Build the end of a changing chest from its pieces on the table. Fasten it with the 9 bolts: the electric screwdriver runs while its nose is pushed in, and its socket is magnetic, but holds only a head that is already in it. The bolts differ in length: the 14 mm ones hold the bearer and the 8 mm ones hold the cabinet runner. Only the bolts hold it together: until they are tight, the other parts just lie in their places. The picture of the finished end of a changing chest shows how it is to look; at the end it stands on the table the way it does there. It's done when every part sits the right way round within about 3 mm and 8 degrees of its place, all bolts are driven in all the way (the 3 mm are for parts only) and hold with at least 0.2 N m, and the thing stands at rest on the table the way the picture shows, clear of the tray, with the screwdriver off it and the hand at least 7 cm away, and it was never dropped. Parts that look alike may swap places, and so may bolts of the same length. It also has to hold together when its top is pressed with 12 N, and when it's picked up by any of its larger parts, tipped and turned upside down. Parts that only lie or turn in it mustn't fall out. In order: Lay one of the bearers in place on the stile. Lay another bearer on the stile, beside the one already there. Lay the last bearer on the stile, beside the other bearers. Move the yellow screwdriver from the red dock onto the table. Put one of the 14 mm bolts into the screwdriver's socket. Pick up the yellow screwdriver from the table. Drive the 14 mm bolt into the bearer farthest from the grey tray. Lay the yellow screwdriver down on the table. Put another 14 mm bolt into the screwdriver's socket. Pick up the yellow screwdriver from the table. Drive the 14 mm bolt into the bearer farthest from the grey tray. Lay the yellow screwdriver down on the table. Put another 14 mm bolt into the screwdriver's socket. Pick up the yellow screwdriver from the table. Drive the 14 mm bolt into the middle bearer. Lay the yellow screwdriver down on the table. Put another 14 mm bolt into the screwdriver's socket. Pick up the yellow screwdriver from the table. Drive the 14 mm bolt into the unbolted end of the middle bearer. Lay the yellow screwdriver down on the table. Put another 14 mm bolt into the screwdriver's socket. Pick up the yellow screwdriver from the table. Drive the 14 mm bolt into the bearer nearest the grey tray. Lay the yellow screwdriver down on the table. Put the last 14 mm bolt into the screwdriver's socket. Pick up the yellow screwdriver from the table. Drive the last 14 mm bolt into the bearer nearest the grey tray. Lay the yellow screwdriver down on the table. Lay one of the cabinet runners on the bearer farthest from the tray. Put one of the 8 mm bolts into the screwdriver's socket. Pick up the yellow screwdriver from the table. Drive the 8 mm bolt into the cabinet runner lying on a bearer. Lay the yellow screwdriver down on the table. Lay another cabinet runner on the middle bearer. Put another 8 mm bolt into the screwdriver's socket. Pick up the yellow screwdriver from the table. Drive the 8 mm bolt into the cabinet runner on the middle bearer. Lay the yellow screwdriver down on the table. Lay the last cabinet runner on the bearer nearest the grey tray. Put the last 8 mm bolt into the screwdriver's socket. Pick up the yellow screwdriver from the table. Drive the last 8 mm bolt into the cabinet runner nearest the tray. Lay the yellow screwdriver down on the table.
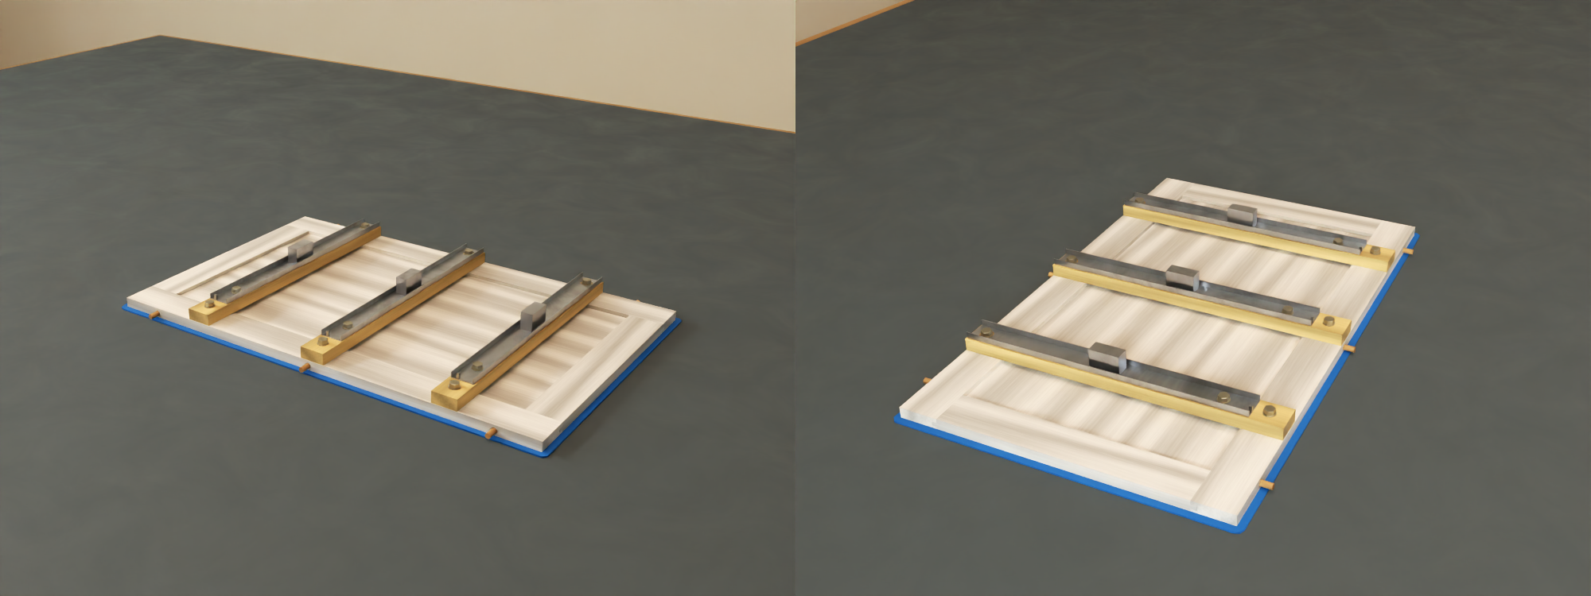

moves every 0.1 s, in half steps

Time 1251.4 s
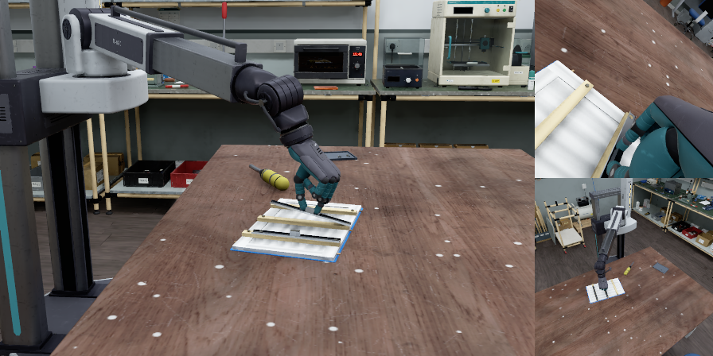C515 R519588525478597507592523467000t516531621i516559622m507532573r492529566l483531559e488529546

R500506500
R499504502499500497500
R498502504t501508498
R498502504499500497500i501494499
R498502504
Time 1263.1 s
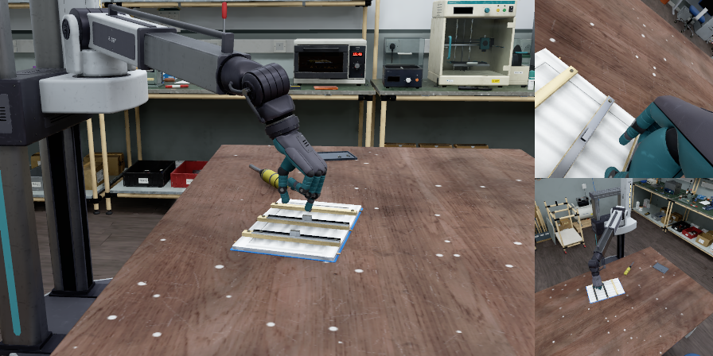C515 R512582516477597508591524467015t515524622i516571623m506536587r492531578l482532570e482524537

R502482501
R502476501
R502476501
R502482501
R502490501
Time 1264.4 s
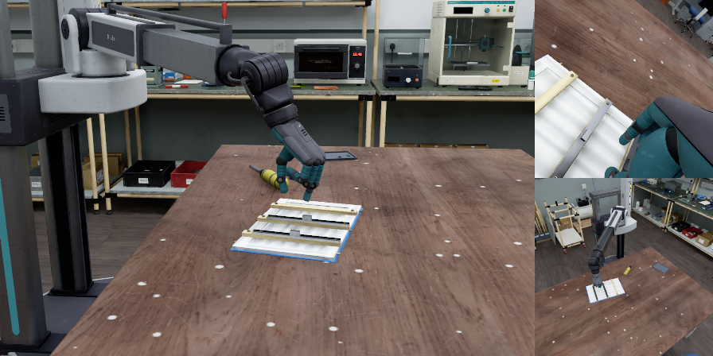C515 R510577518477597509591525467015t515524622i516571623m506536587r492531578l482532570e479519540

B462524500
B460525500
B465521500
B476514500
R504504497
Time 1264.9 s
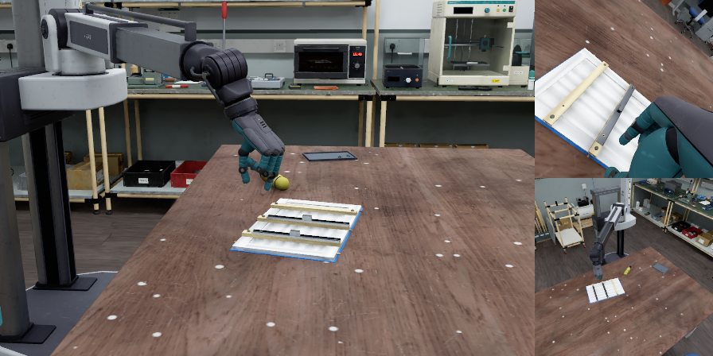C515 R492576531477597508591524467015t515524622i516571623m506536587r492531578l482532570e462519552

hold
hold
hold
hold
hold
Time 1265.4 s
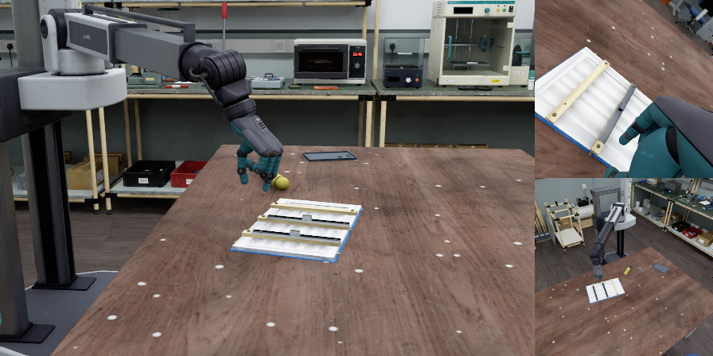C515 R492576531477597508591524467015t515524622i516571623m506536587r492531578l482532570e462519552

hold
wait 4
Rt500499500i500501500
Rt499495501i499507500
Rt499484502i499518499
Rt500476502i500527497
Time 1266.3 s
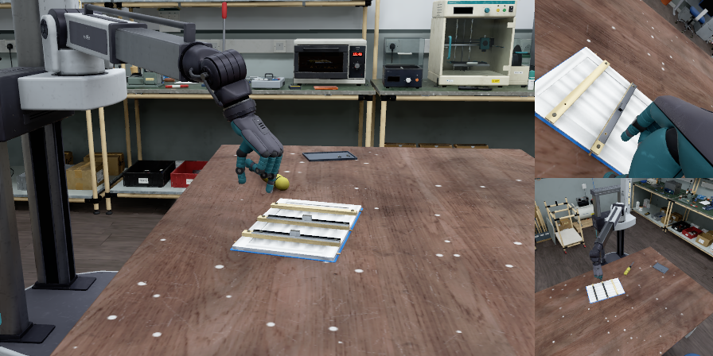C515 R492576531477597508591524467029t514515624i515582623m506536587r492531578l482532570e462519552

Rt501474499i501526495
Rt501480498
Rt500488498
hold
hold
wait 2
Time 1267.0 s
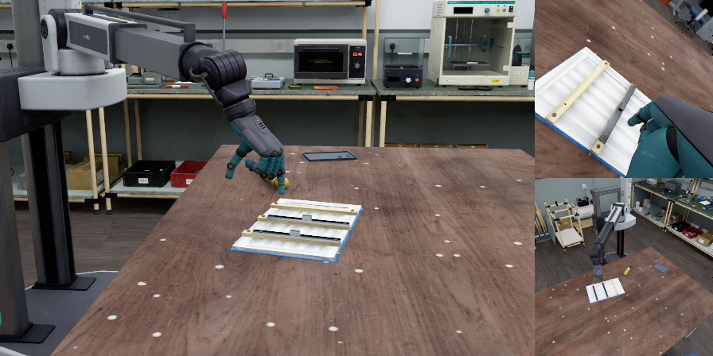C515 R492576531477597508591524467065t515490622i516603619m506536587r492531578l482532570e462519552

R504500509500502500500t500504500i500497501
R510502521500504500500t500507500i499494502
R515502541498508499500t500510500i499491503
R524504564498512499500t500511500i499490503
R529504580498516499500t500510497i500490498
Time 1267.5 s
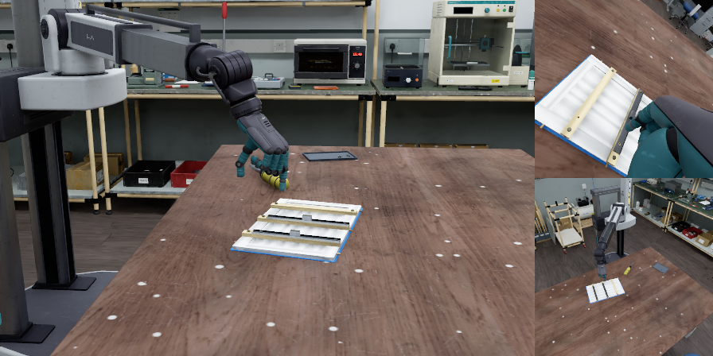C515 R495577541478597509589524461048t515501622i515593621m506536587r492531578l482532570e464519561

R531504585498516499500t500511490i500489492
R531502588496516498500t500510487i501489486
R535504590496518500500t501509488i502490486
R535504590497518501500t501509492i502490491
R535504590498518499500t501509494i501490496
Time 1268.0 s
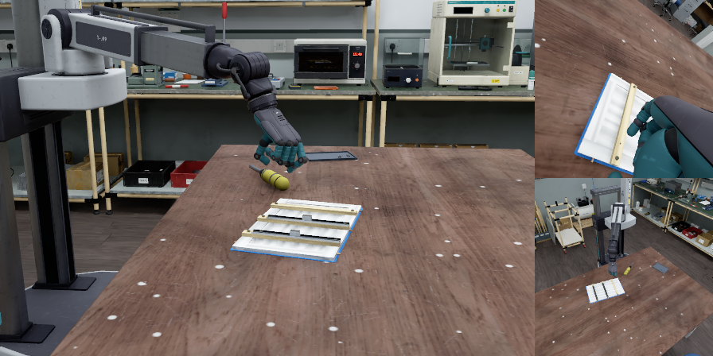C515 R504578565480598510581522446024t516517607i517576606m506536587r492531578l482532570e470520586

R535504590498518499500t501510496i501491499
R533504589498516499500t501510497i501491499
R534504587498516499500t501511499i501493499
R533506589498518499500t501510500i501495499
R533506589497518501500i500495499
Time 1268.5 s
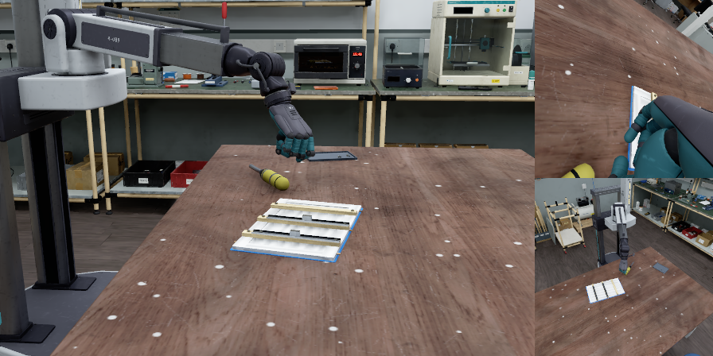C515 R513579589483598510571519433004t517532604i518565605m506536587r492531578l482532570e477521610

R531504588497516501500t500496499i500498499m500500499
R531504588498516499500t500497498i501495498m500499497r500499497l500500498
R531506588498518499500t500501498i501493497m500498496r500499496l501499496
R531506588497518501500m500498496r500499496
R532504586497516501500t501505499i501495498m500498496r500499496l502499496
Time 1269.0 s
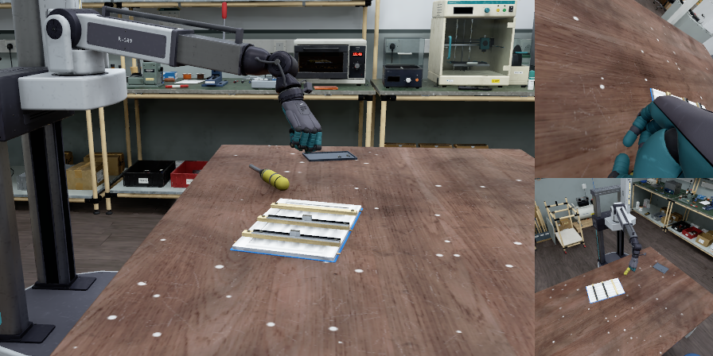C515 R521581612485598510560517422000t518533602i519557602m506534583r492530574l483531566e485523634

R534504587497516501500t500501500i499504502m500501503r500501503l500501502
R534506587497518501500t500500501m500501503r500501503l499500503
R534506587497518501500t499499502m500503505l499500504
R534506587497518501500r499501502l499501503
R531504588500516500500t500500501l500501502
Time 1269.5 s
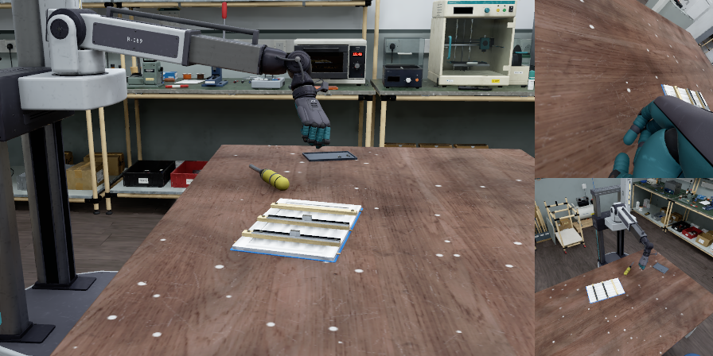C515 R529582634486599509547515413000t517534604i518562604m506536586r492531577l482531569e496524656

R531504588500516500500
R532504586497518501500
R532506586497518501500
R534506587499516502500
R533506589499516502500
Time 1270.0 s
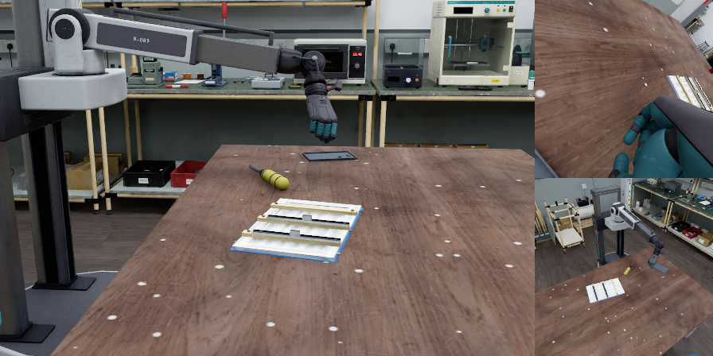C515 R537583657487599510533513406000t518534604i518562604m506536587r491532578l482532570e507526678

R532506586499518502500
R529506584499518502500
R524514571499514502500
R517524549499508502500
R511528526500504500500
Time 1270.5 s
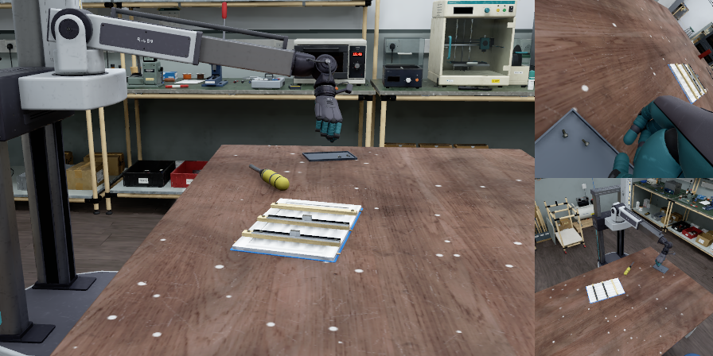C515 R545587678487599509519512402000t518534604i518562604m506536587r491532578l482532570e517529697

R506524510500502500500
R502516501
hold
hold
hold
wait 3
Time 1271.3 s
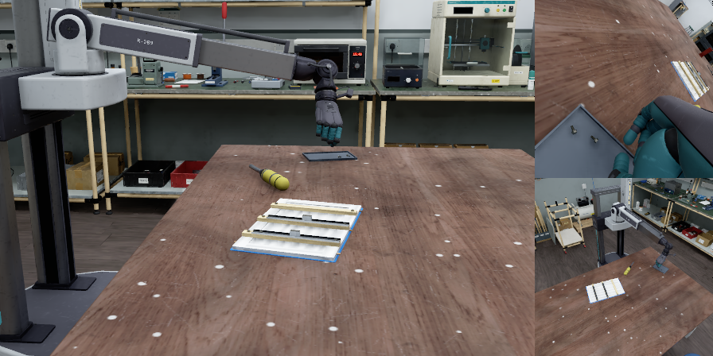C515 R545590679487599509518512402000t518534604i518562604m506536587r491532578l482532570e518532698

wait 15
R501500498
R505502498500502500500
R510506498500506500500
R519514498502514501500
R527522500502520501500
